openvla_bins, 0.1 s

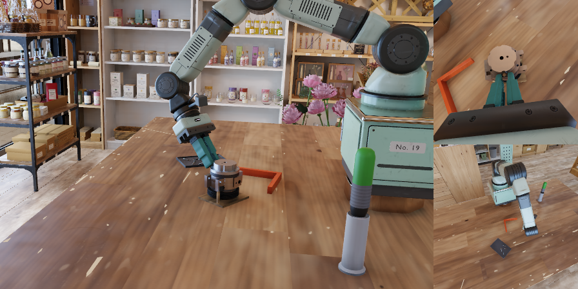R -14 42 1174, 46 86 -21, -69 20 -69, 11. Camera 430, 3 -97 -26

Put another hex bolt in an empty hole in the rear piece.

128 128 128 128 128 128 30
